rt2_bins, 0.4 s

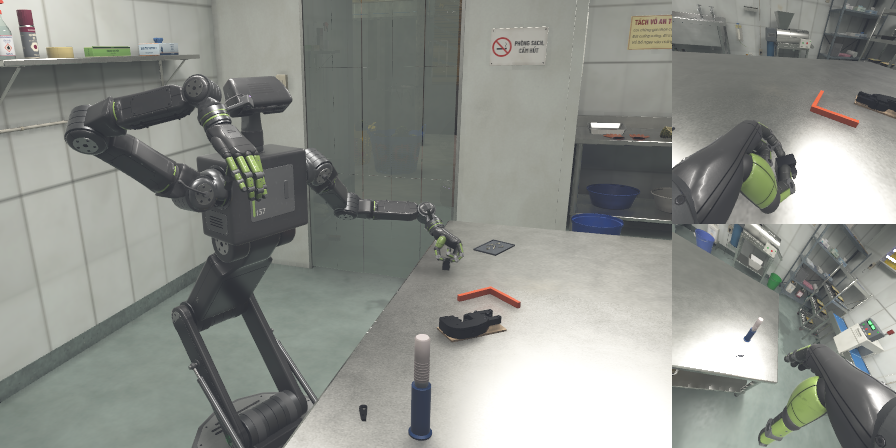R 385 -303 473, 0 0 -100, 100 0 0, 96, tips 15 -12 123, 21 106 124, 4 106 125, -13 107 122, -28 104 102. L 324 576 31, 29 -60 -75, -90 -43 0, 3, tips 18 -34 106, 18 -60 107, 7 -45 63, -10 -43 56, -22 -42 51. Base. Camera 1331 -984 749, -67 68 -30, 71 70 -2

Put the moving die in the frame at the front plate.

0 128 128 128 128 128 128 0 128 128 128 128 128 128 128 128 128 128 128 128 128 128 128 128 128 122 126 126 128 255 128 128 128 128 128 128 128 128 128 128 128 128 128 128 128 128 128 128
